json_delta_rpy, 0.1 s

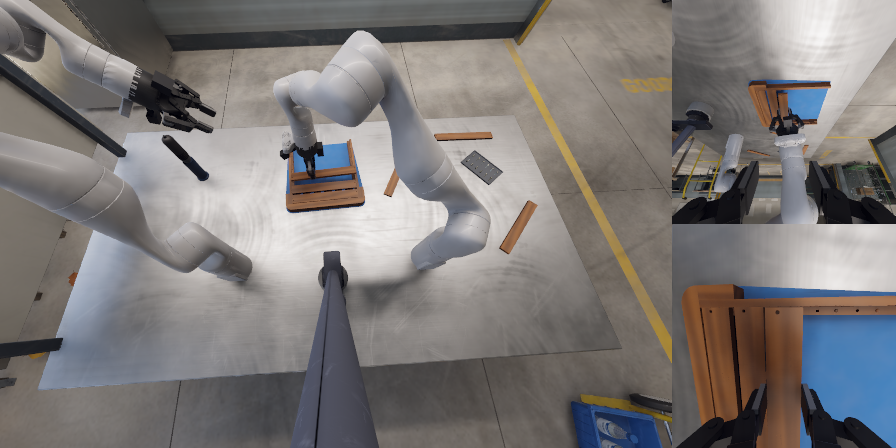R 402 57 73, -12 -5 -99, 99 4 -13, 34. L 400 319 341, 0 -71 -70, 100 0 0, 53. Camera -104 -3 800, 36 -2 -93, -6 -100 0

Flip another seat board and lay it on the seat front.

{"right": {"position": {"x": 0.5, "y": 0.0, "z": -3.1}, "grip": 0.28}}
